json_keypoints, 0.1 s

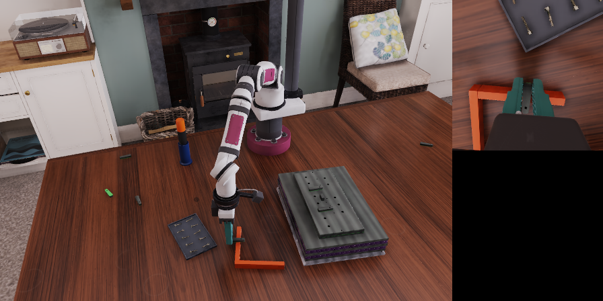R 449 -277 794, 0 0 -100, -95 31 0, 11. Camera 1127 -416 1604, -79 17 -59, 25 97 -5
{"arm": {"points": [448.6, -277.1, 914.5, 463.7, -281.8, 794.5, 434.0, -272.0, 794.5]}}

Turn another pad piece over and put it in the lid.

{"arm": {"points": [448.7, -277.3, 915.4, 462.5, -281.4, 795.4, 435.1, -272.3, 795.4]}}
